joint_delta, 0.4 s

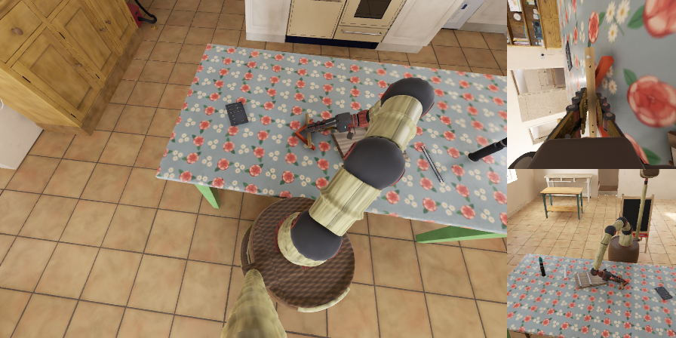R joints 55 47 34 66 50 86 -63, 498 -300 798, 33 85 -41, -14 -39 -91, 16. Torso joints 164. Base. Camera 33 166 1632, 38 -13 -91, -31 -95 0

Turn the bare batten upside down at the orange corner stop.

R500503500498501500499515
